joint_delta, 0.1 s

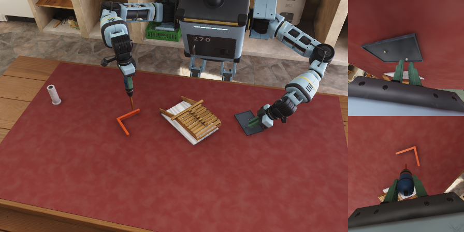R joints 143 45 -107 82 -72 94 -94, 566 -313 294, 0 0 -100, -77 -64 0, 36. L joints 97 64 -92 96 -62 55 -77, 476 265 37, -3 -64 -77, 100 -3 -1, 14. Torso joints 398. Base. Camera 1561 153 1241, -65 -17 -74, -22 97 -3

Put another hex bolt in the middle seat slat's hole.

R500500500500501500500490 L496484489498490481503500
